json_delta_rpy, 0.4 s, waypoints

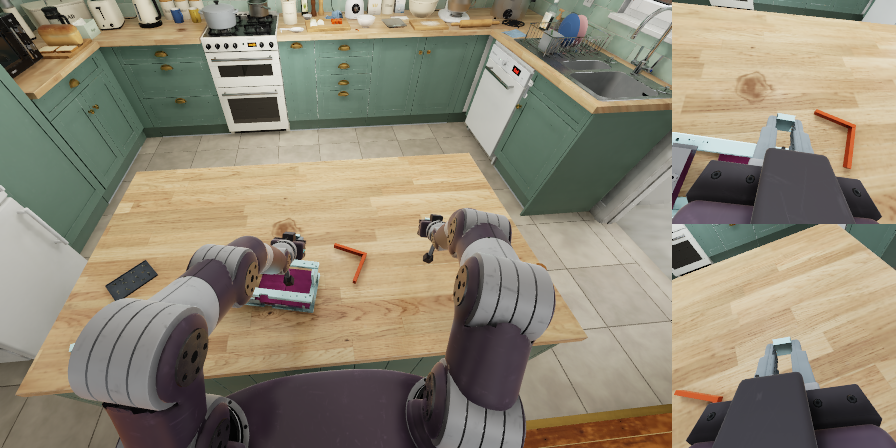R 631 -379 172, 75 -16 -64, -22 -98 0, 22. L 591 74 181, 74 -16 -65, -22 -98 0, 22. Base. Camera 21 -6 933, 64 -6 -76, -9 -100 0

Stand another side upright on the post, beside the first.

{"right": {"position": {"x": -0.1, "y": -0.5, "z": -0.2}, "rotation": {"roll": 0.1, "pitch": 0.0, "yaw": 0.0}, "grip": 0.21}, "left": {"position": {"x": -0.1, "y": -0.5, "z": 0.1}, "rotation": {"roll": 0.1, "pitch": 0.0, "yaw": 0.0}, "grip": 0.21}, "base": {"forward": 0.0, "left": 89.9, "turn_left": -0.1}}
